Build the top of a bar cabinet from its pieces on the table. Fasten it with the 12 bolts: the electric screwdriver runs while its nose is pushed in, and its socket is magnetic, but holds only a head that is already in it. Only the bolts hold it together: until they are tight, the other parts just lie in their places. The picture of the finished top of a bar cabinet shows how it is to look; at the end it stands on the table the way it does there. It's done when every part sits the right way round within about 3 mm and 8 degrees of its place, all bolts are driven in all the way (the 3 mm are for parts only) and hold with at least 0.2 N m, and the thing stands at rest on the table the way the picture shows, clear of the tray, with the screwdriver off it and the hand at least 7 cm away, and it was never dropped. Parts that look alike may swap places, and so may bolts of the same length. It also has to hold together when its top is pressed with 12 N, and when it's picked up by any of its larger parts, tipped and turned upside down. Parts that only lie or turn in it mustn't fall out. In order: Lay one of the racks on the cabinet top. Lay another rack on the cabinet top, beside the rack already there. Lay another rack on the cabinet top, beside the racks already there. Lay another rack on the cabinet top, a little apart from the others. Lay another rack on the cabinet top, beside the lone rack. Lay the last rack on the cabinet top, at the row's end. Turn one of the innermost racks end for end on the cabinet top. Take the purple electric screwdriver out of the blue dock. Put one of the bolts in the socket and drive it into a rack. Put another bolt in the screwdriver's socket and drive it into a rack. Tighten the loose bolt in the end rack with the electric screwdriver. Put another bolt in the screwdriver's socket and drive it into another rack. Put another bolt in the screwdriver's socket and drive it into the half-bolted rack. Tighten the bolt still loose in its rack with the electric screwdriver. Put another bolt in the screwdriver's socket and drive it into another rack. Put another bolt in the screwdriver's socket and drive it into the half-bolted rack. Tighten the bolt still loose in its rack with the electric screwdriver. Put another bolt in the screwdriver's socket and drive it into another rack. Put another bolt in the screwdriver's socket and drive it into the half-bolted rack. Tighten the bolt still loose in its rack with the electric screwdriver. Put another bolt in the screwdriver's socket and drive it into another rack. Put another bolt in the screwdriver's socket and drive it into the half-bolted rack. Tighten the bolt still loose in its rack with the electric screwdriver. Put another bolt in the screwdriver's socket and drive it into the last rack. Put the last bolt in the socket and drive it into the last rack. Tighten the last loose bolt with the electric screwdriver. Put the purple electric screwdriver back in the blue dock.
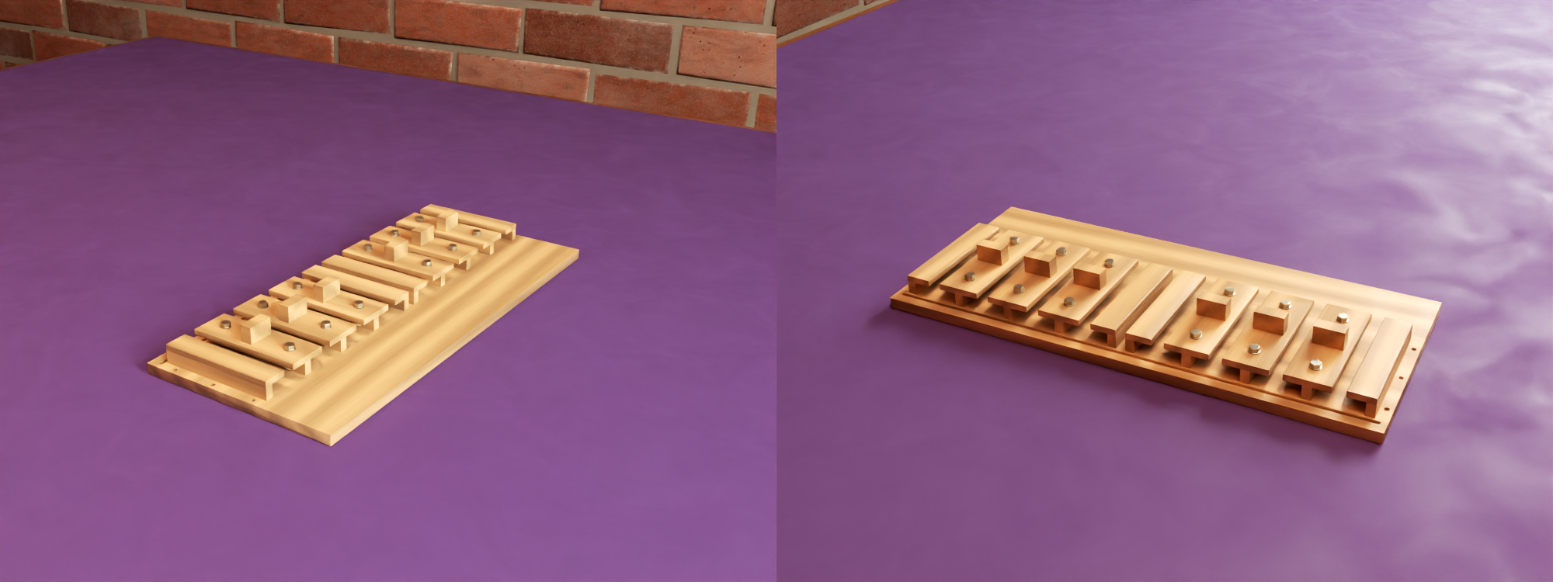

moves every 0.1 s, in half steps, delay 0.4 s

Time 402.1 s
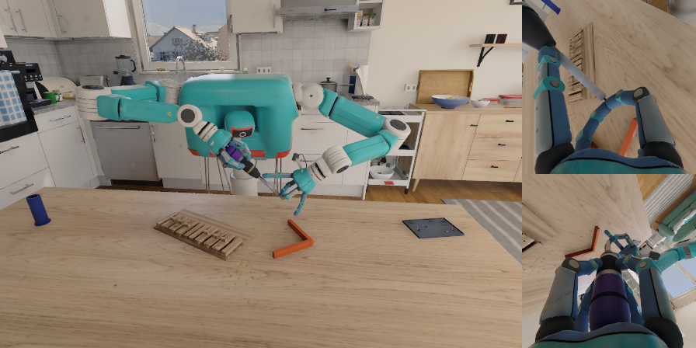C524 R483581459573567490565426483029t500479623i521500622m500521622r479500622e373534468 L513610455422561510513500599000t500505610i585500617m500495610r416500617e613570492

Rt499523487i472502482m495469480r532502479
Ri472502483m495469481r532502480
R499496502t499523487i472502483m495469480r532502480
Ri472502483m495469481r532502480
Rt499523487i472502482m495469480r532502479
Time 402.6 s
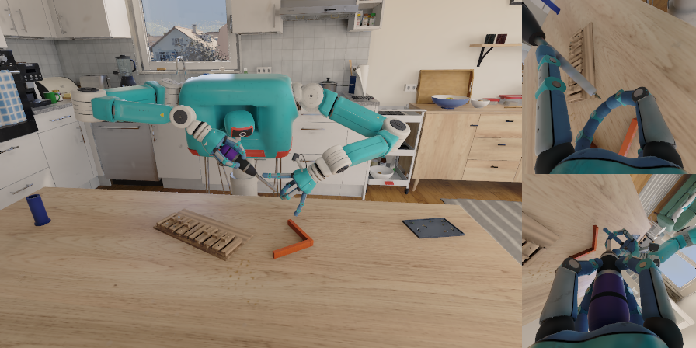C524 R480580459576564490560425475029t500479623i521500622m500521622r479500622e368536471 L513610455422561510513500599000t500505610i587500616m500495610r416500617e613570492

Rt499523487i472502482m495469480r532502479
Rt499523487i472502482m495469480r532502479
Rt499523487i472502482m495469480r532502479
Rt499523487i472502482m495469480r532502479
Rt499523487i472502482m495469480r532502479
Rt499523487i472502482m495469480r532502479 Li503500498
R495496503t499523487i472502482m495469480r532502479 L502494501t500500499i504500497m500501499r499500499
R486500504t499523487i472502482m495469480r532502479 L508490500t500504500i506500495m500497500r494500496
R472498504501500504500t499523487i472502482m495469480r532502479 L516484501t500507501i506500495m500493501r489500493
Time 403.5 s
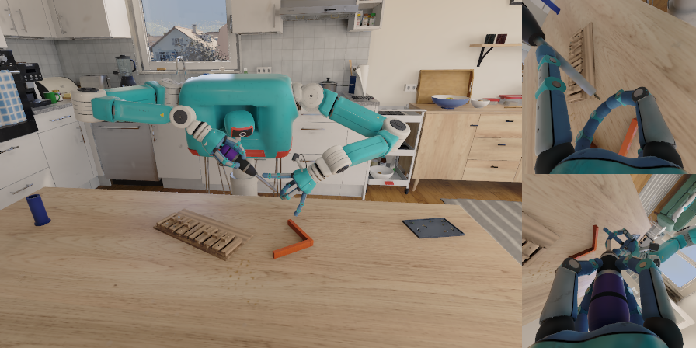C524 R480580459576564490561425475029t500479623i521500622m500521622r479500622e368536471 L513610455422561510513500599000t500505610i587500616m500495610r416500617e613570492

R457494504501500511500t499523487i472502482m495469480r532502479 L527478500t500508501i506500495m500492502r489500492
R446488501502500521500t499523487i472502482m495469480r532502479 L542480498502498494500i506500495
R440482497504500530500t499523487i472502482m495469480r532502479 L559486497507494490500i503500497m500496501
R437476494504500535500t499523487i472502482m495469480r532501479e489438516 L576494495510490486500i502500498
R439478495504500535500t499523487i472502482m495469480r532501479 L589504495512486481500
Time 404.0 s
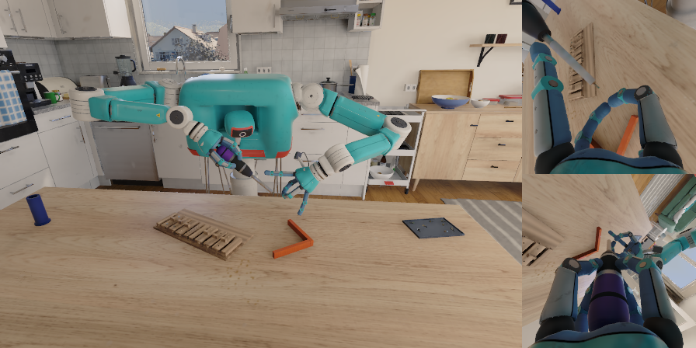C524 R476580459574566490562426474029t500479623i521500622m500521622r479500622e366535473 L515608455422561510513500599004t500509611i591500613m500492610r409500613e614569493

R439482495504500535500t499523487i472502482m495469480r532501479 L595508495513484479500
R442488493506500535500t499523487i472502482m495469480r532501479 L597512495513484479500i501500499
R445486490506500537500t499523487i472502483m495469480r532501479 L600510494513484477500
R446492492506500537500t499523487i472501483m495469480r532501479 L599508496511482476500
R448496493504500537500t499523487i472501482m495469480r532501479 L597508495511482478500
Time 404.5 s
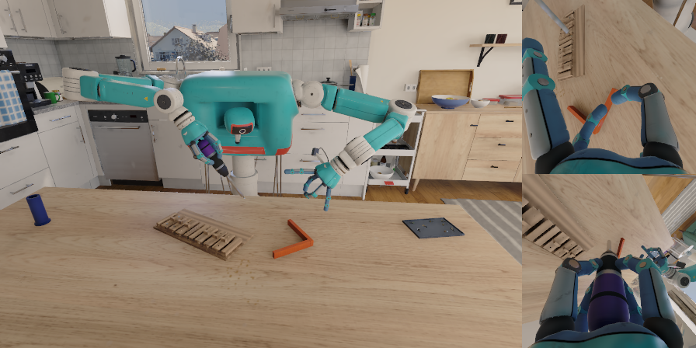C524 R459577458553585492580447472029t500479623i521500622m500521622r479500622e361522477 L535607454429570509504491600013t500513611i595500609m500487611r404500608e620555500

R448498493504500537500t499523487i472501482m495469480r532501479e519472499 L600510494511482478500
R452502492504500535500t499523487i472501482m495469480r532501479 L600512494509482478500
R456508493506500531500t499523487i472501483m495469480r532501479 L598510493509480478500
R464514496503500524500t499523487i472501483m495469481r532501480 L598508493509480478500
R478522498502500515500t499523487i472501483m495469481r532501480 L598512493509480478500
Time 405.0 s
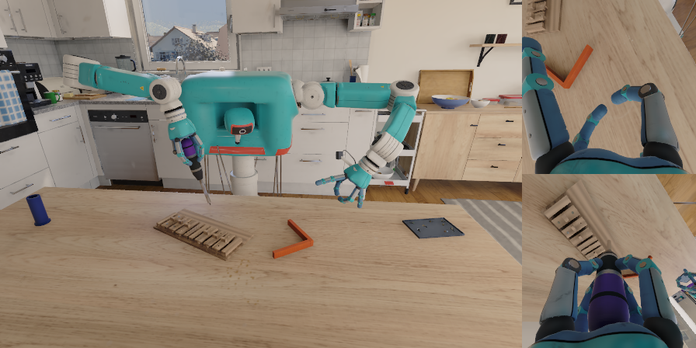C524 R444577455522598497593478470029t500479623i521500622m500521622r479500622e363513478 L562611452443582507485481597013t500513611i596500608m500487611r404500608e623540507

R492522500t499523487i472501482m495469480r532501479 L598512493507480477500
R499516502499500502500t499523487i472501482m495469480r532501479 L598512493505478476500
R499506504t499523487i472501483m495469480r532501479 L599510496504478478500
R501498502t499523487i472501483m495469481r532501480 L599510496504478478500
Rt499523487i472501483m495469481r532501480 L600510494502478478500
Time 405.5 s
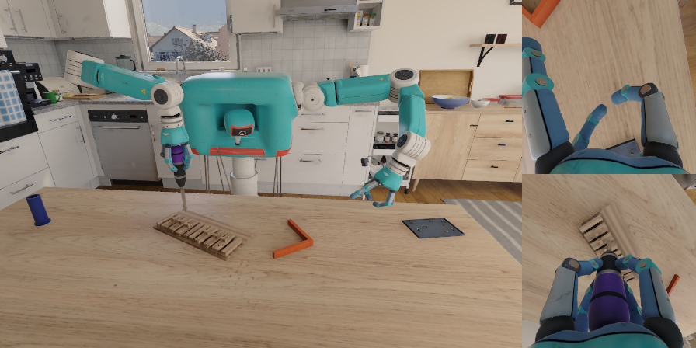C524 R434582454500600501595500470029t500479623i521500622m500521622r479500622e367511477 L588615449460591505463479591013t500513611i596500608m500487611r404500608e623531509

Rt499523487i472501483m495469481r532501480 L598510493502478478500
R499494502t499523487i472501483m495469481r532501480 L595510495502478480500
Rt499523487i472501483m495469480r532501479 L598510493500478479500
Rt499523487i472501483m495469480r532501479 L595510495500478479500
Rt499523487i472501483m495469481r532501480 L589510495500478479500
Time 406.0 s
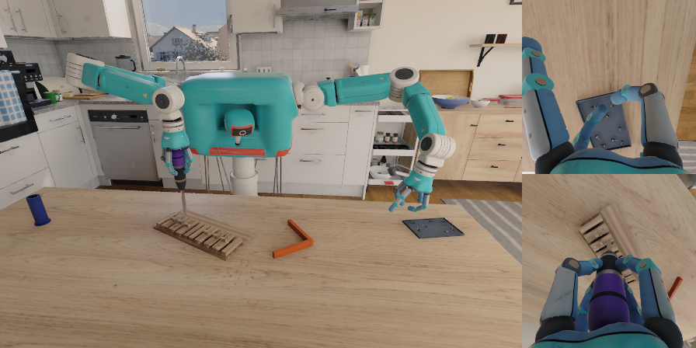C524 R434584454500600500595500470029t500479623i521500622m500521622r479500622e367513476 L616619448478598502442485580013t500513611i596500608m500487611r404500608e623530509

Rt499523487i472501483m495469481r532501480 L572506496499484483500
Rt499523487i472501483m495469481r532501480 L549502498499490489500
Rt499523487i472501483m495469481r532501480 L527500500498494493500
Rt499523487i472501483m495469481r532501480
Rt499523487i472501483m495469481r532501480
